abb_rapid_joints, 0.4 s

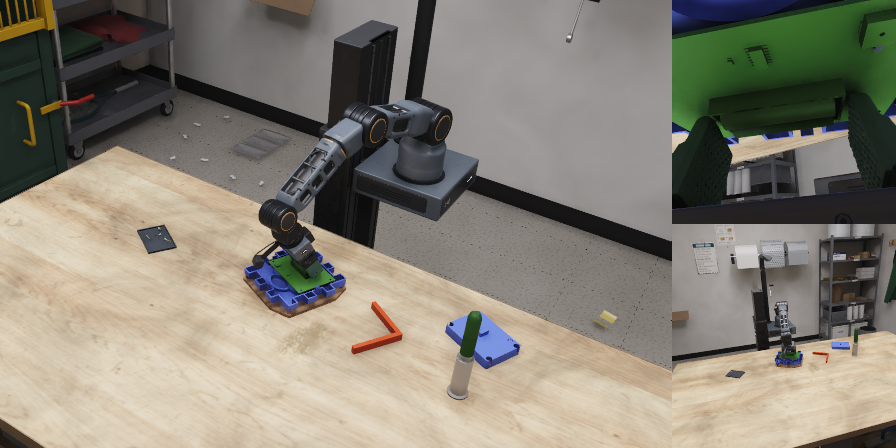R joints 100 67 54 7 86 13, -10 -520 822, 21 43 -88, -91 42 -1, 80. Torso joints 480. Base. Camera 763 -1856 1964, -39 74 -55, 86 50 8
MoveAbsJ [100.2,67.4,53.9,7.0,86.2,12.5], vmax, fine, tool0;
g_MoveTo 80.1;
Set_torso [480.0];
Set_base [0.0,0.0,0.0];

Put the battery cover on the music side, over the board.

MoveAbsJ [100.2,65.3,54.7,7.0,87.5,12.7], vmax, fine, tool0;
